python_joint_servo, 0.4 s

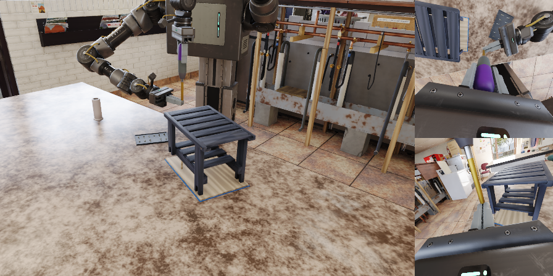R joints 46 43 -100 119 11 3 -138, 366 1 185, 17 98 -9, 99 -17 0, 1. L joints 125 3 -100 121 -64 25 -14, 369 13 365, 0 -2 -100, -71 -71 1, 33. Torso joints 782. Base. Camera 1478 518 624, -85 -30 -44, -35 94 3
right.servo_j([0.808, 0.747, -1.743, 2.084, 0.200, 0.059, -2.401])
right.gripper.move(0.001)
left.servo_j([2.179, 0.059, -1.747, 2.112, -1.111, 0.436, -0.251])
left.gripper.move(0.033)
torso.move(0.782)
base.move(0.000, 0.000, 0.000)

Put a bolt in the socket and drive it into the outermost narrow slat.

right.servo_j([0.806, 0.751, -1.743, 2.084, 0.200, 0.062, -2.403])
right.gripper.move(0.016)
left.servo_j([2.185, 0.054, -1.747, 2.107, -1.117, 0.447, -0.254])
left.gripper.move(0.000)
